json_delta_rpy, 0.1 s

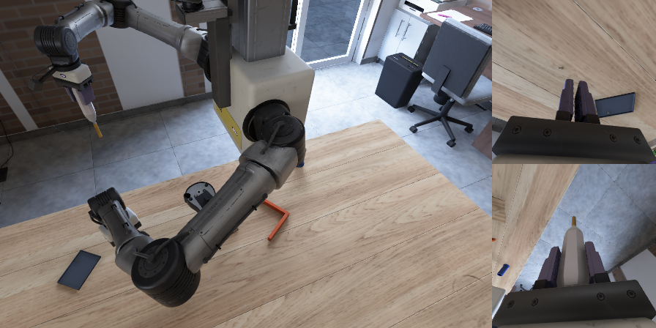R 470 -223 1171, 0 0 -100, 70 -72 0, 34. L 467 123 871, -5 11 -99, 91 41 0, 7. Base. Camera 337 664 1701, -29 -61 -73, -91 41 2

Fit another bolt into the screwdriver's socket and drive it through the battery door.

{"right": {"position": {"x": 0.2, "y": -2.4, "z": 0.1}, "grip": 0.00}, "left": {"position": {"x": -2.2, "y": -2.6, "z": -2.8}, "rotation": {"roll": -2.5, "pitch": -0.6, "yaw": -6.9}, "grip": 0.09}}
